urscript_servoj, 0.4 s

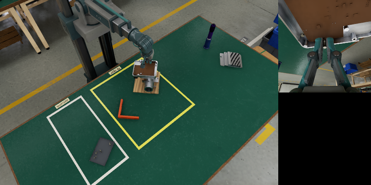R joints -4 91 51 50 15 -99 -120, 573 92 156, -16 24 -96, -82 -57 -1, 7. Torso joints 635. Base. Camera 1283 -489 1185, -45 31 -84, 62 78 -5
servoj([-0.0631, 1.5857, 0.051, 0.050, 0.2589, -1.7334, -2.0906])
rq_move(237)
set_torso([0.635])
set_base([0.000, 0.000, 0.0000])

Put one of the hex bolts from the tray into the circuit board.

servoj([-0.0650, 1.5770, 0.051, 0.051, 0.2585, -1.7249, -2.0909])
rq_move(254)
